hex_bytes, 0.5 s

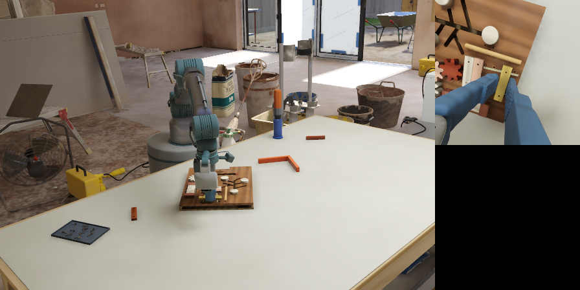R -56 673 1388, 1 99 11, -5 11 -99, 19. Base. Camera 713, -2 34 94, 100 5 0

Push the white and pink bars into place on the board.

7FD6F881E800800800CA4800800800
